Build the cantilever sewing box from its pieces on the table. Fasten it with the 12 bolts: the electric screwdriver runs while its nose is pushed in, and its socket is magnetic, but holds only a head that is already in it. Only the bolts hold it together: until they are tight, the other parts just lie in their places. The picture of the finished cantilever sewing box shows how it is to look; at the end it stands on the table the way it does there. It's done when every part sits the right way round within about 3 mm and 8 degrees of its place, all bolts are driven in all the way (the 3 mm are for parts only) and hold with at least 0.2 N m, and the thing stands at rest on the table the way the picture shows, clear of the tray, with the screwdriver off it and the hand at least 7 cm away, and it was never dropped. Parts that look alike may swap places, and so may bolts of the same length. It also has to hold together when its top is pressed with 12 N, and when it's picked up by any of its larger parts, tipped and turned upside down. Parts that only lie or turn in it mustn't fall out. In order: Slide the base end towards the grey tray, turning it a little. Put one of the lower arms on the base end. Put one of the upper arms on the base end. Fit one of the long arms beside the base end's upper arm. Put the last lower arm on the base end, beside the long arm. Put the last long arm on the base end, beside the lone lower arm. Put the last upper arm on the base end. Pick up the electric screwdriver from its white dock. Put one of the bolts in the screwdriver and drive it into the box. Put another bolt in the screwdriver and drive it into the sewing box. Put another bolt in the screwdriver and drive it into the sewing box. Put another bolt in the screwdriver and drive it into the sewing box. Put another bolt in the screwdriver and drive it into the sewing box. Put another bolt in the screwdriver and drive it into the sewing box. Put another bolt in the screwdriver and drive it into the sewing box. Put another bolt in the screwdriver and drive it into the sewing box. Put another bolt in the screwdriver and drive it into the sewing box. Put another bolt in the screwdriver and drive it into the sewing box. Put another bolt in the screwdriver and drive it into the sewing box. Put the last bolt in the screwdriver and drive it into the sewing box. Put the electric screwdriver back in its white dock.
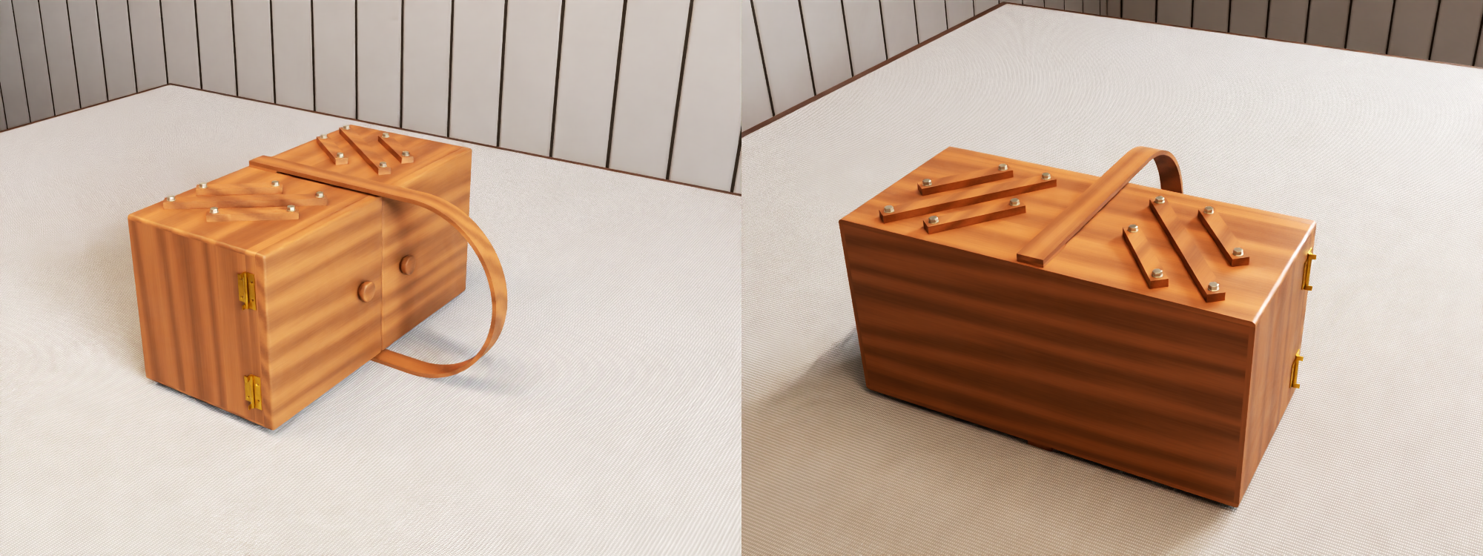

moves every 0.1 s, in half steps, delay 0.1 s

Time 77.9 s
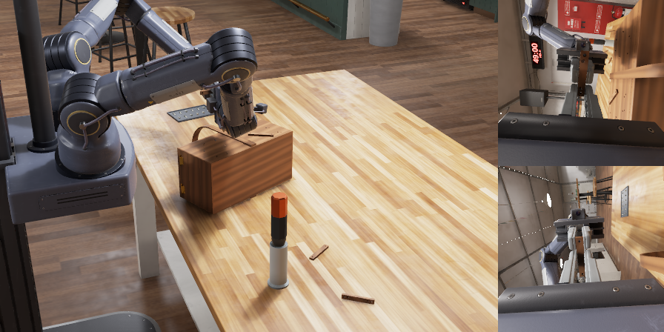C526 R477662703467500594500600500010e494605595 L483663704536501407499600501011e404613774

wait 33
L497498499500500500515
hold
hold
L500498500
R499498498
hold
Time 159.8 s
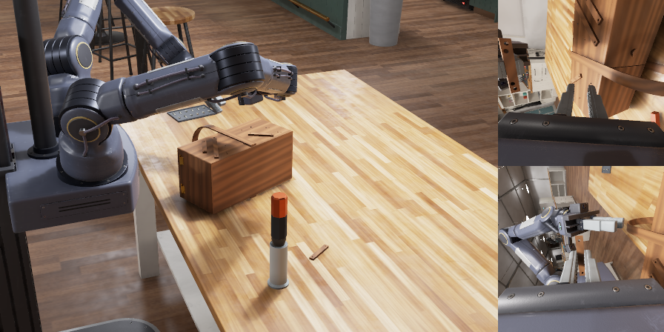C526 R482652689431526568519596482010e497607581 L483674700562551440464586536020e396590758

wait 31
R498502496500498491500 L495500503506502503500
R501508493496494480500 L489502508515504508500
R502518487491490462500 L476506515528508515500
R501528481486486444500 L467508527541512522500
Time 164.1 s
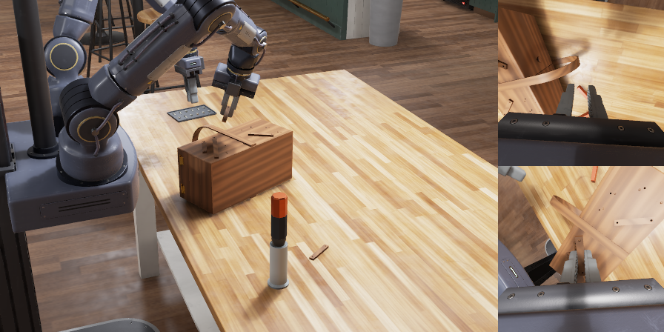C526 R487670676478595520597524493010e482579596 L461677721509599491462512592020e405559720

R511530474471470463500 L488500511515506512500
R506526481482482478500 L495500503505502504500
R502518487492492489500
R499506494498498496500
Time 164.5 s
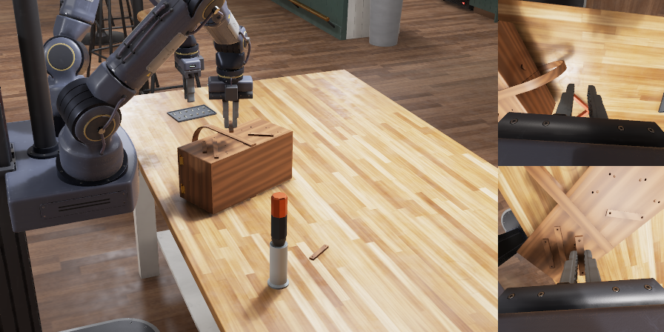C526 R490677671499600500600501509010e477575606 L459677723501600500465500594020e408558716

hold
hold
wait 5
R495502496
R493510486
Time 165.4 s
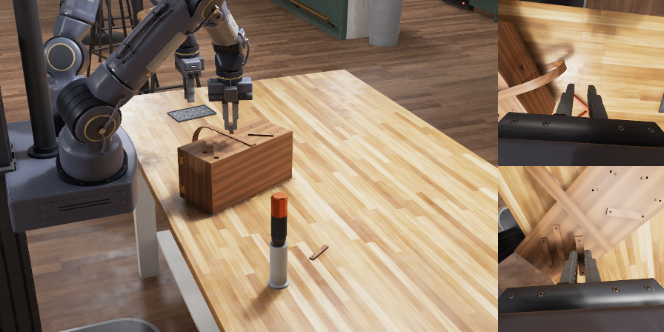C526 R490677671500600500600500510010e477575606 L459677723501600500465500594020e408558716

R490518476
R484524470
R485526472
R492522481
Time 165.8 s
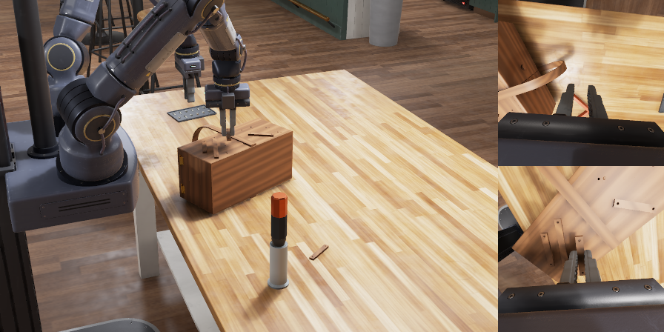C526 R488681666500600500600500510010e477575605 L459677723501600500465500594020e408558716

R495518491
R496514497
R498508501
R500504500
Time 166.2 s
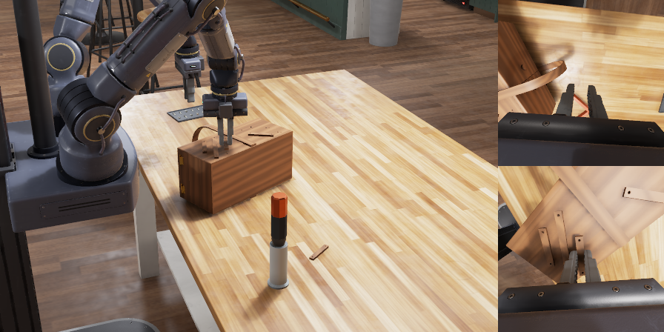C526 R487685664500600500600500510010e478576605 L459677723501600500465500594020e408558716

R499502498
R499502498
R499504498
R499504498
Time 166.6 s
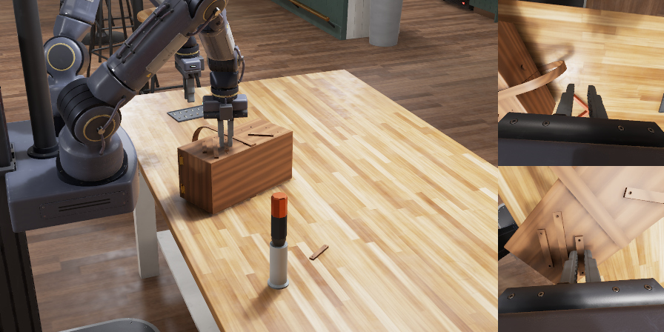C526 R487686664500600500600500510010e478576606 L459677723501600500465500594020e408558716

R499504498
R497504499
R498502501
R498502501
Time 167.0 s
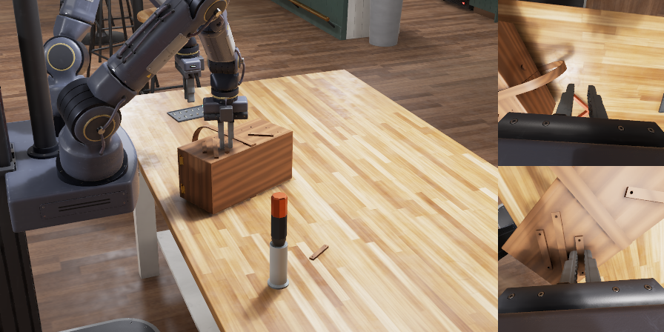C526 R487688664500600500600500510010e479577606 L459677723501600500465500594020e408558716

R499504498
R499506498
R499508498
hold
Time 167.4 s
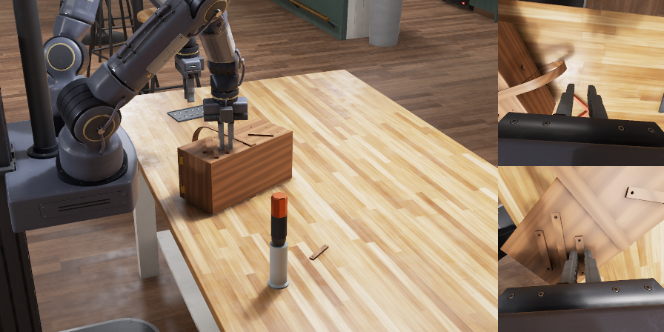C526 R487688664500600500600500510010e479577607 L459677723501600500465500594020e408558716

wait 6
R499504498500500500514
R499502498500500500507
R497500499
hold
hold
hold
